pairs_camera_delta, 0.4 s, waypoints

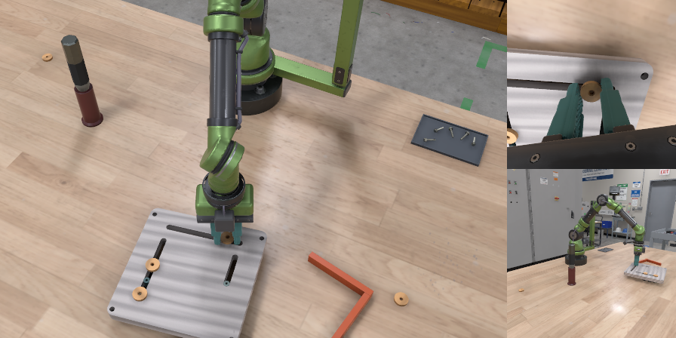R -48 119 1066, 0 63 77, 100 -1 0, 24. Camera 957, 1 -64 -77

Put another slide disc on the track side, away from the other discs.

position x=+1 y=+3 z=+4 rotation rx=+0.0 ry=+0.0 rz=+0.1 grip=-4
